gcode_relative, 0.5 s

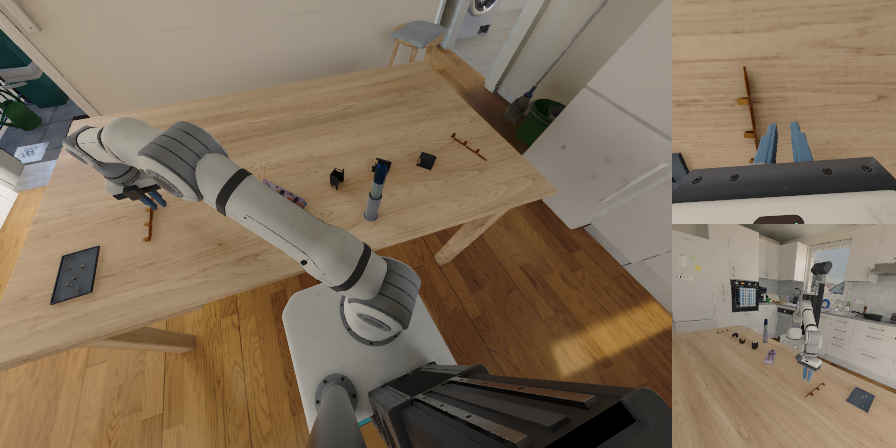R 574 497 814, 0 -1 -100, 1 -100 1, 17. Base. Camera -13 127 1397, 48 -18 -86, -35 -94 0

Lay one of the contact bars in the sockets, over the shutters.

G91 G1 X2.7 Y9.0 Z-1.6 A0.0 B-0.1 C-1.2 S16.9
